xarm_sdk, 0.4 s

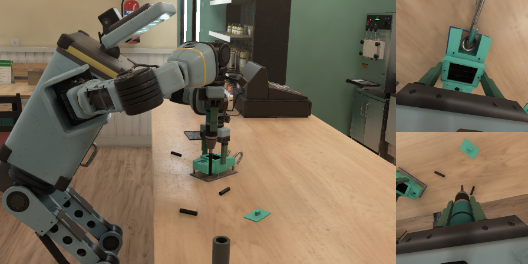R 456 -307 260, 0 0 -100, 1 -100 0, 37. L 503 -14 64, -1 0 -100, 62 -78 -1, 85. Base. Camera 293 -1575 578, 9 96 -26, 100 -9 2
right.set_servo_cartesian([456.4, -306.7, 260.4, 179.9, 0.1, 0.3])
right.set_gripper_position(285)
left.set_servo_cartesian([503.0, -13.8, 63.6, -179.6, 0.2, 38.4])
left.set_gripper_position(658)
base.move(0.0, 0.0, 0.0)

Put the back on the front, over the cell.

right.set_servo_cartesian([456.3, -306.6, 261.7, 179.9, 0.1, 0.3])
right.set_gripper_position(0)
left.set_servo_cartesian([503.2, -12.9, 62.5, -179.3, -0.1, 38.4])
left.set_gripper_position(774)
base.move(0.0, -0.1, 0.0)
